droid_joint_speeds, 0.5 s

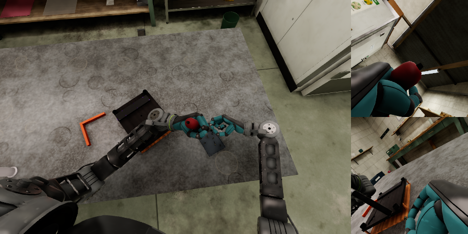R joints 18 17 -19 79 94 -85 -8, 438 -52 105, -70 63 -33, 68 73 -4, 0, tips 18 41 105, 19 54 107, 7 45 63, -10 43 55. L joints -3 13 -23 108 128 -62 -22, 339 -28 294, -56 -80 22, -76 39 -51, 0, tips 35 -61 104, 20 -35 71, 5 -35 70, -9 -31 64. Torso joints 360. Base. Camera 211 22 739, 33 14 -93, 40 -92 0

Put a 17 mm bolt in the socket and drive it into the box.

[0.40, -0.09, -0.27, -0.42, -0.01, -0.47, 0.10, 1.00, 0.000, 0.000, 0.000, 0.000, 0.000, 0.000, 0.000, 0.000, 0.000, 0.000, 0.000, 0.000, 0.00, 0.00, 0.00, 0.00, 0.00, 0.00, 0.00, 1.00, 0.000, 0.000, 0.000, -0.002, 0.000, 0.000, 0.002, 0.000, 0.002, 0.000, 0.000, 0.000, 0.000, 0.000, 0.000, 0.000]
